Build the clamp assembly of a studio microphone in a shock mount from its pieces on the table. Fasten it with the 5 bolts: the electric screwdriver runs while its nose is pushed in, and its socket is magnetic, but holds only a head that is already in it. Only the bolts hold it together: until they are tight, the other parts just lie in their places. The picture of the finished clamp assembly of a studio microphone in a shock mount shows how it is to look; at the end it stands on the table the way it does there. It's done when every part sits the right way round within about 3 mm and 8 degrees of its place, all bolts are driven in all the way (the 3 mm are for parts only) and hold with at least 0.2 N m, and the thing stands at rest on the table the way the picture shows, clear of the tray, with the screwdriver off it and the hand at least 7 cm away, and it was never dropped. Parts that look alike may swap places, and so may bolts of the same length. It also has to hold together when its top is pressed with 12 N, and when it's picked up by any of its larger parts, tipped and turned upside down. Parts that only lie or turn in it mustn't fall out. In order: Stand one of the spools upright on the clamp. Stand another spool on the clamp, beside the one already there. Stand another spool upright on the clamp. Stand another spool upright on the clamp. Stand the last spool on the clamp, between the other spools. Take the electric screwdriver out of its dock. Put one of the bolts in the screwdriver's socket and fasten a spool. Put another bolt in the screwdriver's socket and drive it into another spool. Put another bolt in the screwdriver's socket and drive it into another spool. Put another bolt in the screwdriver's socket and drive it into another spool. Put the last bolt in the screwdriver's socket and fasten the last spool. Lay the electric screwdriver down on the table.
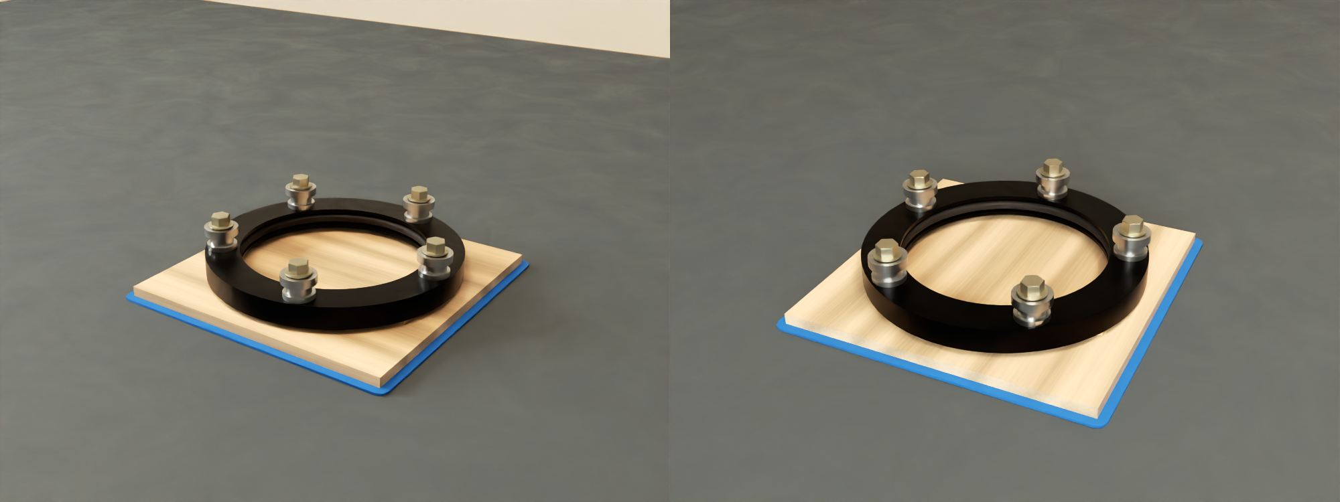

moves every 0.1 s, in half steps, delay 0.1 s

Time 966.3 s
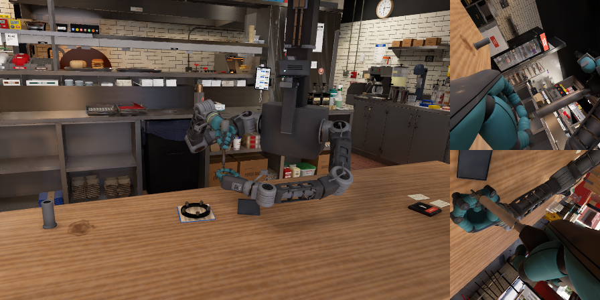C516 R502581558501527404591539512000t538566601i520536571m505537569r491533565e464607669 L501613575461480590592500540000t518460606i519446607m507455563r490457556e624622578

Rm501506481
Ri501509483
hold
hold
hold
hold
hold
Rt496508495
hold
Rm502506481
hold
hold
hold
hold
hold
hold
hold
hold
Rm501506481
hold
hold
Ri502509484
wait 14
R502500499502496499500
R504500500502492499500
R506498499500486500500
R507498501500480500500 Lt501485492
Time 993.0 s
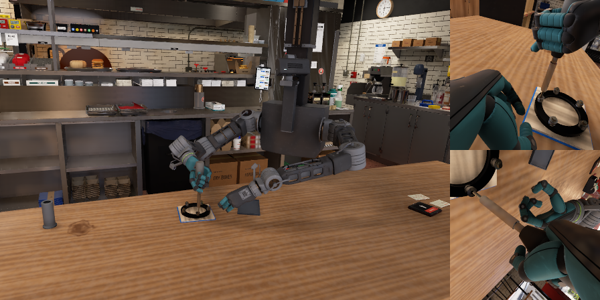C516 R479617533501528404591540513000t538565602i520536571m505537570r491533565e475614658 L503643552447571547567500574005t518468606i518438607m507457574r490460566e631591567

R501500502
hold
hold
hold
Ri502509484
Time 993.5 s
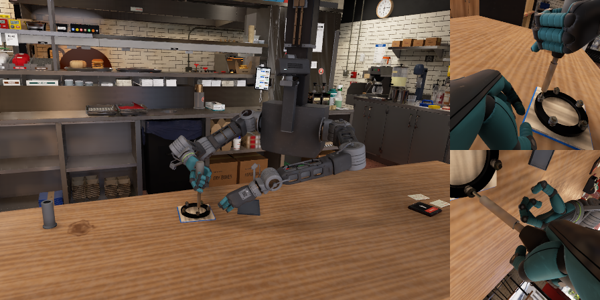C516 R479617533501528404591540513000t537565602i520536571m505537570r491533565e475614658 L503643552447571547567500574005t518468606i518438607m507457574r490460566e631591567

hold
hold
hold
hold
hold
Rt497508495
hold
hold
hold
hold
Rm500506481
hold
hold
Rm501506481
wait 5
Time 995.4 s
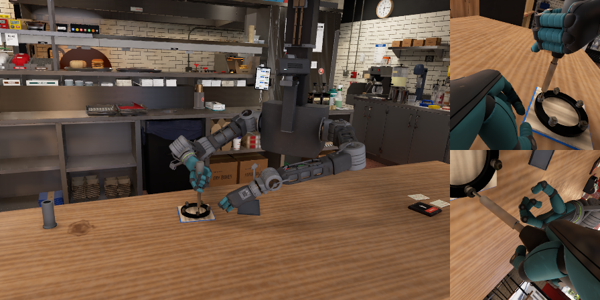C516 R479617533501528404591540513000t537565602i520536571m506537570r491533565e475614658 L503643552447571547567500574005t518468606i518438607m507457574r490460566e631591567

hold
hold
hold
hold
Rt496508495m502506481
hold
hold
hold
hold
hold
hold
hold
hold
hold
Ri501509483
Rt497507496m501506481
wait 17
Ri502509484
hold
hold
hold
hold
hold
hold
hold
hold
R498498501
R501496502
hold
R499496498
R496496497
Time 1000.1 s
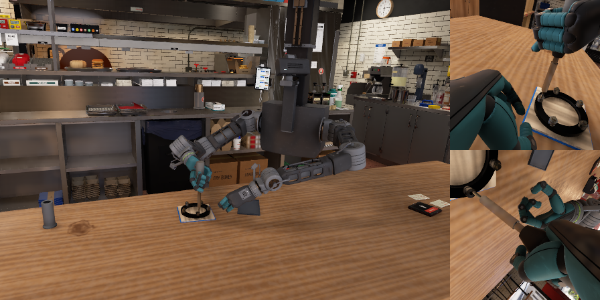C516 R480617533501528404591540513000t537565602i520536571m505537570r491533565e474614658 L503643552447571547567500574005t518468606i518438607m507457574r490460566e631591567

R496496497
R497498499
hold
R500502500
hold
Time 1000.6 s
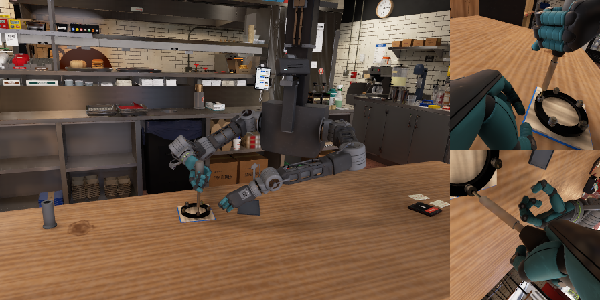C516 R479617533501528404591540513000t537565602i520536571m505537570r491533565e475614658 L503643552447571547567500574005t518468606i518438607m507457574r490460566e631591567

R499504498t498507496
R500504500
R500498500
hold
hold
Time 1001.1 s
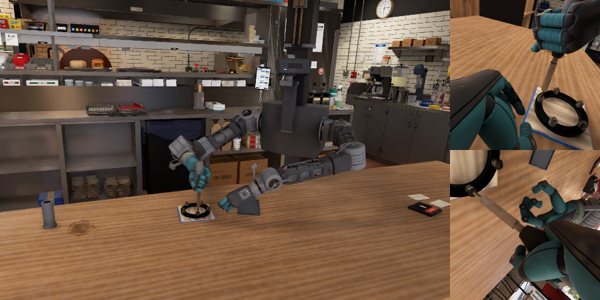C516 R479617533501529404591540513000t538565602i520536571m505537569r491533565e475614658 L503643552447571547567500574005t518468606i518438607m507457574r490460566e631591567

hold
hold
Ri501509483
Rt497508496
hold
Rt496508495
Rt496508495
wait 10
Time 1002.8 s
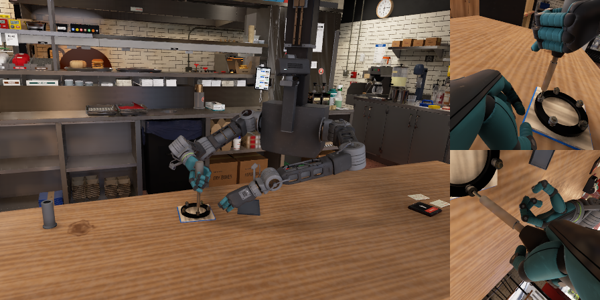C516 R479617533501528404591540513000t537565602i520536571m505537569r491533565e475614658 L503643552447571547567500574005t518468606i518438607m507457574r490460566e631591567

hold
hold
hold
Rm500506481
hold
hold
Rm501506481
hold
Ri502509484
hold
hold
hold
hold
hold
hold
hold
Rm502506481
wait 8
Rt496508495
Rm501506481
hold
hold
hold
hold
hold
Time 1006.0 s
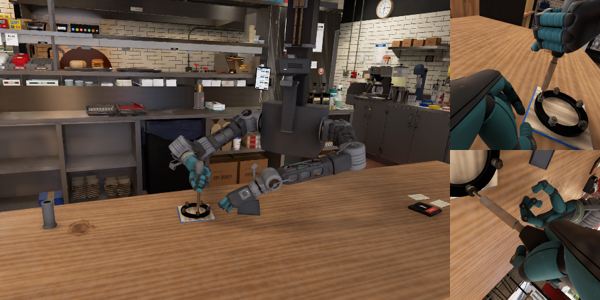C516 R479617533501528404591540513000t537565602i520536571m506537570r491533565e475614658 L503643552447571547567500574005t518468606i518438607m507457574r490460566e631591567

hold
Ri501509483
hold
hold
hold
Rt497507495
hold
Rt497507496
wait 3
Ri502509483
R500498500
hold
R500496500
R498496501
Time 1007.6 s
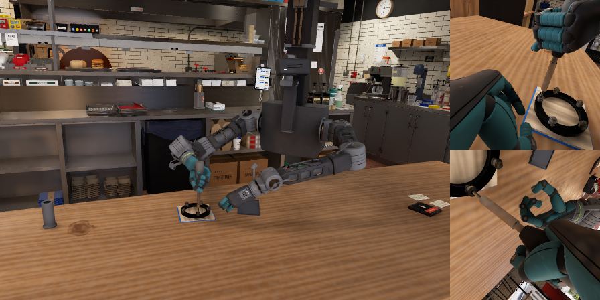C516 R479617533501528404591540513000t537565602i520536571m505537569r491533565e475614658 L503643552447571547567500574005t518468606i518438607m507457574r490460566e631591567

R498500501
R498502501
R498502501
R498502501
R500504500
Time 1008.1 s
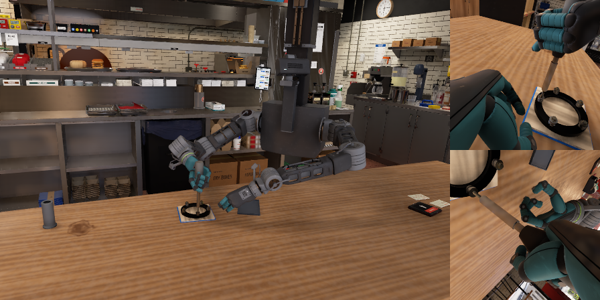C516 R479617533501528404591540513000t537565602i520536571m505537569r491533565e475614658 L503643552447571547567500574005t518468606i518438607m507457574r490460566e631591567

R500506500
R501506497
R501504497
R501504497
R501502497
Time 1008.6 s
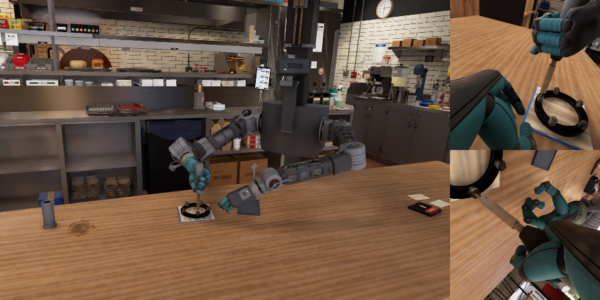C516 R479619533501528404591540513000t537565602i520536571m505537569r491533565e475615658 L503643552447571547567500574005t518468606i518438607m507457574r490460566e631591567

R501502497
R501504497
R499506498t498508496
R499508498
R500508500
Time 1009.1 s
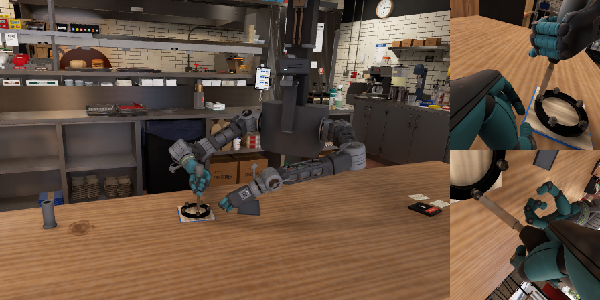C516 R479620532501528404591540513000t538565602i520536571m505537569r491533565e475615658 L503643552447571547567500574005t518468606i518438607m507457574r490460566e631591567

R500508500t497508495
R500498500
R500498500
Rm500506481r499509481
hold
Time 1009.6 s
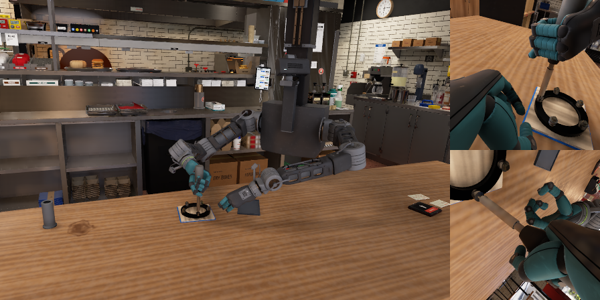C516 R479621532501529404591540513000t538565602i520536571m505537569r491533565e476615658 L503643552447571547567500574005t518468606i518438607m507457574r490460566e631591567

hold
Rm501506481
hold
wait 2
Rt496509495
hold
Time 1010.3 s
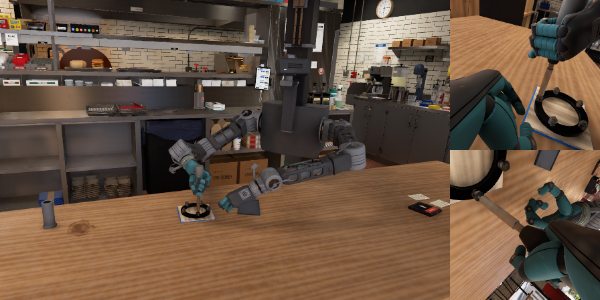C516 R479621532501528404591540513000t537565602i520536571m505537569r491533565e476615658 L503643552447571547567500574005t518468606i518438607m507457574r490460566e631591567

hold
hold
Rr500509481
Rm502506481
Rt496509494
hold
hold
Ri501510484
hold
hold
hold
Rt497508495
hold
hold
Rm501506481
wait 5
R500500500
R498504501
R497510499
R497516499
Ri502509484
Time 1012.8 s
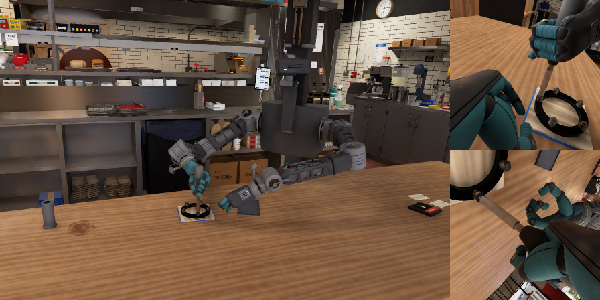C516 R479622532501528404591540513000t537565602i519536571m505537569r491533565e476615658 L503643552447571547567500574005t518468606i518438607m507457574r490460566e631591567

R501512502
R501512502
hold
R499514503
hold
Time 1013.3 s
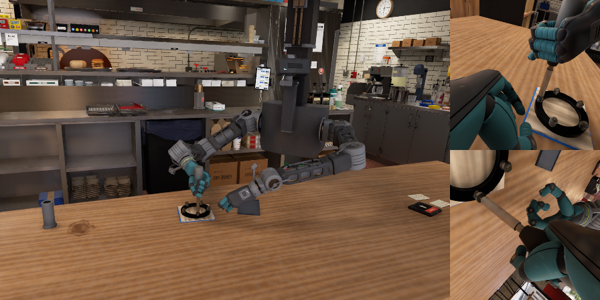C516 R479622532501529404591540513000t537565602i520536571m505537569r491533565e476615658 L503643552447571547567500574005t518468606i518438607m507457574r490460566e631591567

hold
R501514502
hold
hold
R501514502
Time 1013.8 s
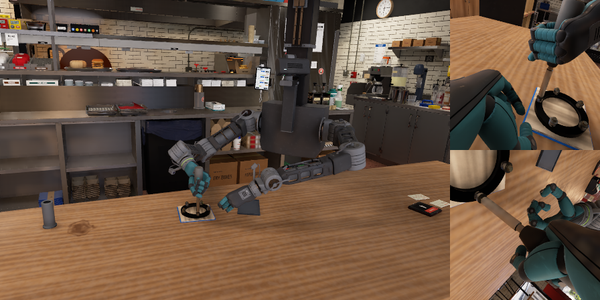C516 R479623532501529404591540513000t537565602i520536571m505537569r491533565e476616658 L503643552447571547567500574005t518468606i518438607m507457574r490460566e631591567

hold
R499514503
R499514503
R501516502
hold
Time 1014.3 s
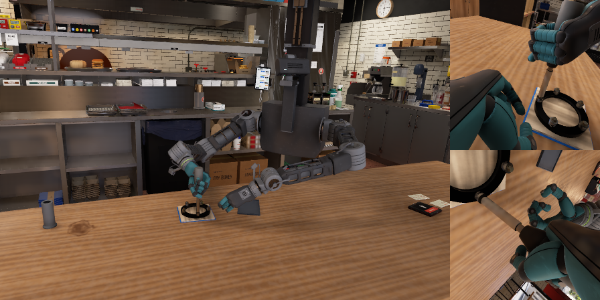C516 R479623532501529404591540513000t537565602i520536571m505537569r491533565e476616658 L503643552447571547567500574005t518468606i518438607m507457574r490460566e631591567

hold
hold
hold
R499514503
R499516503i502509483
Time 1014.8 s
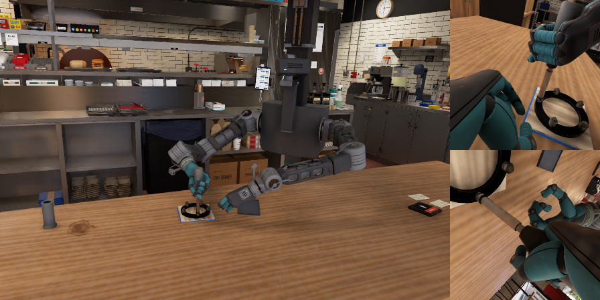C516 R479623532501529404591540513000t537565602i520536571m505537569r491533565e476616658 L503643552447571547567500574005t518468606i518438607m507457574r490460566e631591567

hold
hold
hold
hold
R501514502
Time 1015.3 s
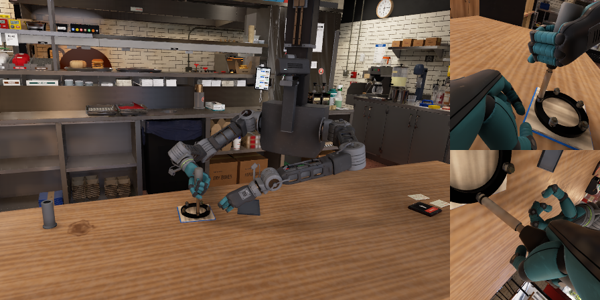C516 R479624532501529404591539513000t537565602i520536571m505537569r491533565e476616658 L503643552447571547567500574005t518468606i518438607m507457574r490460566e631591567

R501516502
hold
hold
hold
hold
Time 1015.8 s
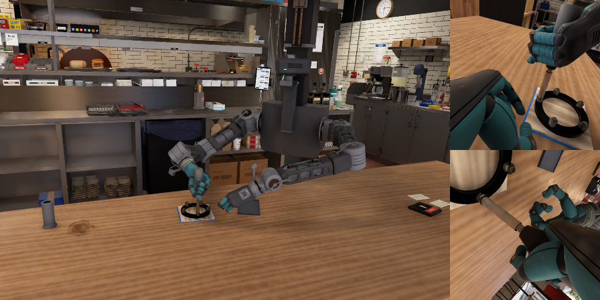C516 R479624532501529404591540513000t537565602i520536571m505537569r491533565e476616658 L503643552447571547567500574005t518468606i518438607m507457574r490460566e631591567

R499514503497502499500
R501516502
hold
hold
hold
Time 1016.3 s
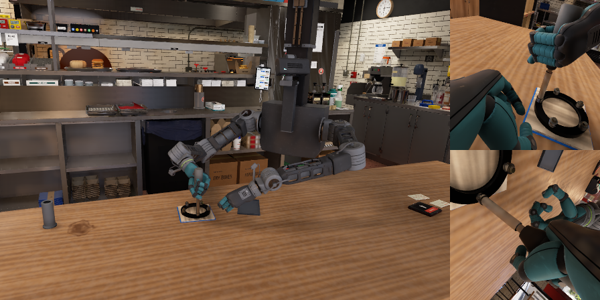C516 R478624532501529404591539513000t537565602i520536571m505537569r491533565e476616658 L503643552447571547567500574005t518468606i518438607m507457574r490460566e631591567

hold
hold
hold
Re559556476
R503464501
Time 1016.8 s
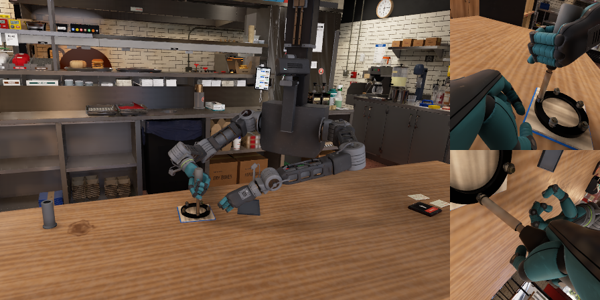C516 R478624532501529404591540513000t537565602i520536571m505537569r491533565e476616658 L503643552447571547567500574005t518468606i518438607m507457574r490460566e631591567

R504362500
R504310498t498508496
R496370500
R496456502
Rt496508495i501509484
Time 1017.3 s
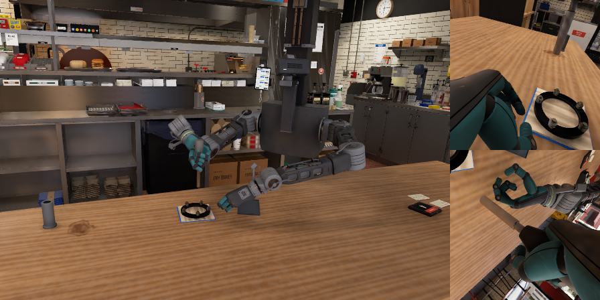C516 R478595532500528404591540512000t538565603i520536571m505537569r491533565e481609649 L502642552447570547567500574005t518468606i518438607m507457574r490460566e632591567

hold
hold
R496496497t497508495
hold
hold
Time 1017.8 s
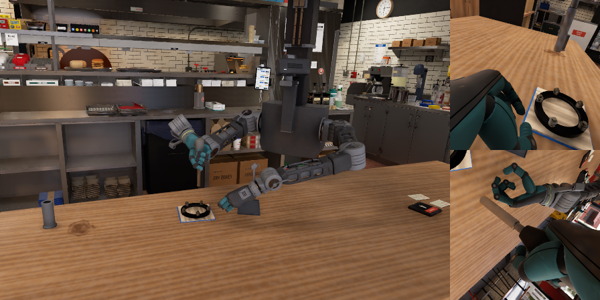C516 R479594532500528404591539512000t537565602i520536571m505537569r491533565e481609649 L503643552447571547567500574005t518468606i518438607m507457574r490460566e631591567

Rt497508495
hold
hold
hold
hold
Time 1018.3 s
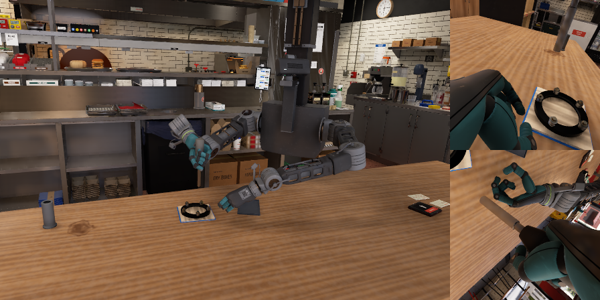C516 R479594532500528404591539512000t537565602i520536571m505537569r491533565e481609649 L503643552447571547567500574005t518468606i518438607m507457574r490460566e631591567

hold
hold
hold
hold
hold
hold
hold
hold
hold
hold
hold
hold
Ri502509483
hold
hold
hold
hold
hold
hold
Rt496508495
hold
hold
hold
hold
hold
hold
hold
hold
hold
hold
hold
hold
hold
Rt497508496
hold
hold
Rt497508495
hold
hold
Ri501509484
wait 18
Rm502506481r501509481
Ri502509483
hold
hold
Rr500509481
hold
Rm501506481
hold
hold
hold
Rt496508495
hold
hold
hold
hold
Rt497508495
hold
hold
L500494500
L500484500
L499468498
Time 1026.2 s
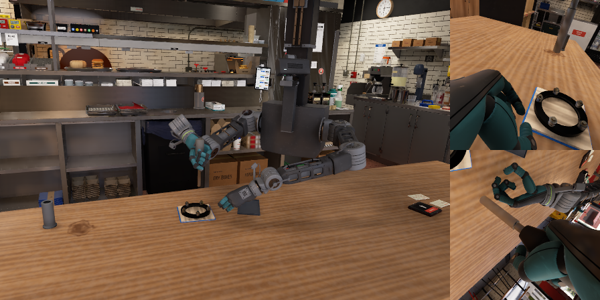C516 R479595532501528404591539512000t537565602i520536571m506537569r491533565e481609649 L503641552447570547567500574005t518468606i518438607m507457574r490460566e632590567

Ri501509484 L498452496
L498442496
L499442498
Rm500506481 L498452501e502472499
L498468501
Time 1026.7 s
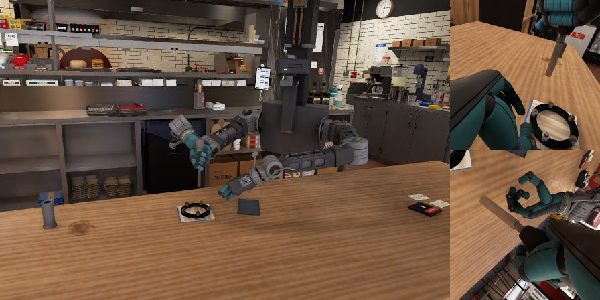C516 R479595532501528404591539512000t537565602i520536571m506537569r491533565e481609649 L503629552447571547567500574005t518468606i518438607m507457574r490460566e633585567

L498482501
Rm501506481
hold
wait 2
Rt497507496
Lt500501502i500499503m500500501
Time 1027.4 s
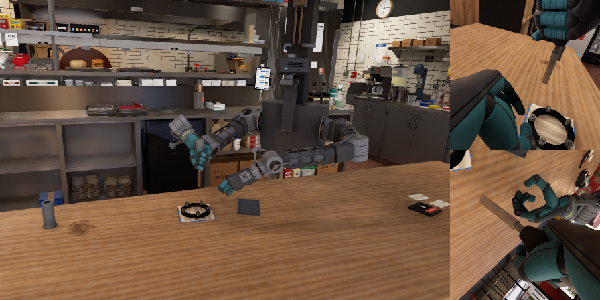C516 R479595532500528404591539512000t537565602i520536571m505537569r491533565e481608649 L503625552447571547567500574005t518468606i518438608m507457574r490460566e633582567

Lt500508510i499489512m499498513
Lt501523517i500474517m498488534
Lt499536515i504463512m499459547
Lt499531507m501447535
Rm502506481 Lt498520500i506487500m502452515
Lt498510498i503494499
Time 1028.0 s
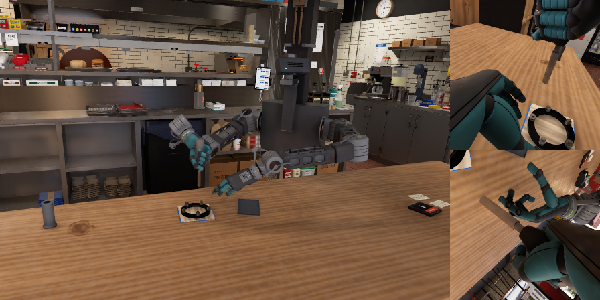C516 R479594532500528404591539512000t537565602i520536571m505537569r491533565e481608649 L503625552447571547567500574076t517502625i520400625m505421624r490460566e633583567

Li502497499m500488499
hold
Ri502509483 Lm500498500
hold
hold
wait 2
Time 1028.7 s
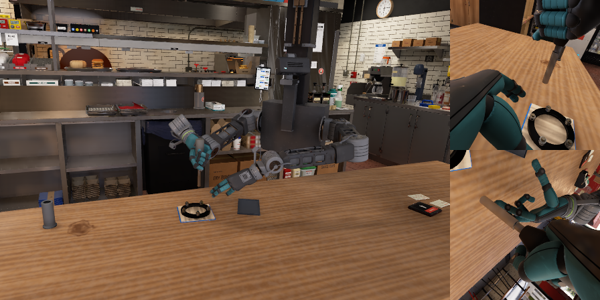C516 R479595532501528404591539512000t537565602i520536571m505537569r491533565e481608649 L503625552447571547567500574096t515512623i524394624m506394625r490460566e633582567

Rm501506481
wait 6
Rt496508496
hold
hold
hold
hold
Ri501509483
hold
Rt497508495
hold
hold
hold
Rt497508495
hold
hold
hold
hold
hold
Re485488510
R500498500e469476519
Re465470524
Re467468523
Re470466521
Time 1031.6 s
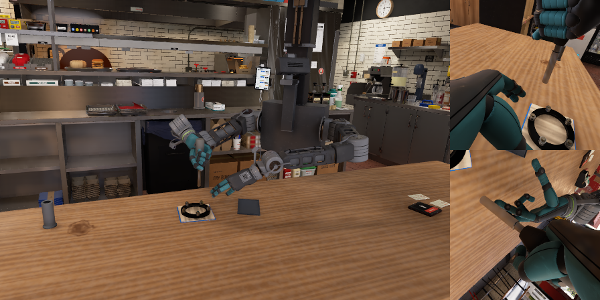C516 R479594532500528404591540512000t537565602i520536571m505537569r491533565e476605652 L503625552447571547567500574096t515512623i524394624m506394625r490460566e633583567

Re474462519
Re477460518
Ri502509484e479460517
Re483460515
Re484460512
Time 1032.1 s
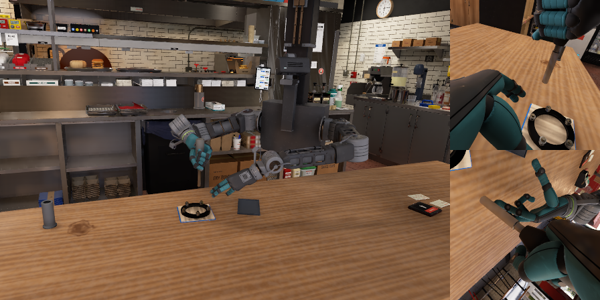C516 R479595532500528404591540512000t537565602i520536571m505537569r491533565e468595658 L503625552447571547567500574096t515512623i524394624m506394625r490460566e633582567

Re486460511
Re489460510 Le500500500
Re493456508
Rm500506481e495460507
Rr499509481 Le500502500
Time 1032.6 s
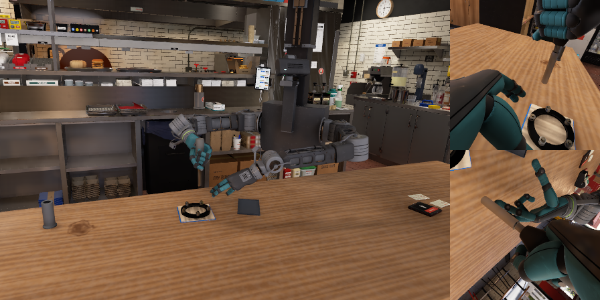C516 R479594532500528404591539512000t537566601i520536571m505537569r491533565e465584661 L503625552447571547567500574096t515512623i524394624m506394625r490460566e633582567

Re500488500
Le500506500
hold
Rt496507496m501506481
hold
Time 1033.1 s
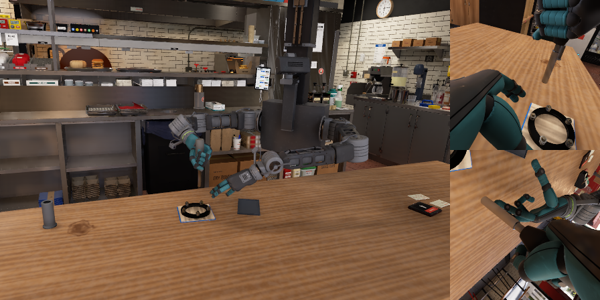C516 R479595532501528404591539512000t537566602i520536571m505537569r491533565e465581662 L503626552447571547567500574096t515512623i524394624m506394625r490460566e633583567

B501501499
Rt497506496 B506507496
B514516489
R502498495 B523527481
B529537475
